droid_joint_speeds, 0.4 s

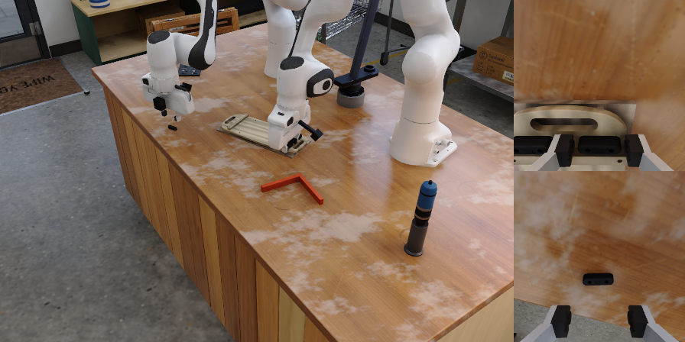R joints -1 34 15 117 -16 31 3, 632 -208 57, 0 0 -100, -37 93 0, 50. L joints 67 21 -22 152 44 11 -64, 378 134 30, 0 0 -100, 92 38 0, 44. Camera 1173 1180 917, -43 -67 -60, -84 55 -2

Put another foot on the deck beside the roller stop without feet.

[0.00, 0.00, 0.00, 0.00, 0.00, 0.00, 0.00, 0.38, 0.20, -0.17, -0.29, 0.08, -0.29, 0.10, 0.22, 0.45]
